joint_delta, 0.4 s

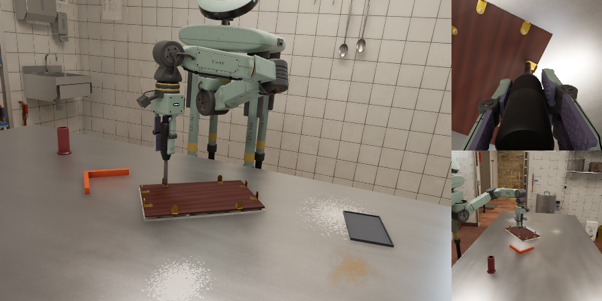R joints -61 111 80 101 68 96 -15, 706 55 138, 2 2 -100, -47 -88 -2, 34. Torso joints 539. Base. Camera 1494 492 403, -91 -30 -29, -34 94 8

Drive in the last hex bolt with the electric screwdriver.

R498494505504504494500467
